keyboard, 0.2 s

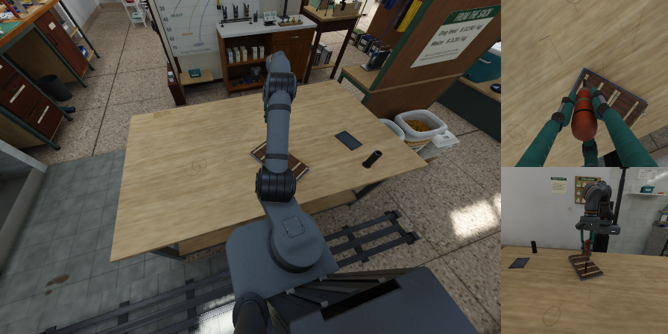R 107 620 717, 0 100 0, 91 0 42, 33. Base. Camera 805, 0 83 56, 100 0 0

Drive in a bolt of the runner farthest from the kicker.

> x33
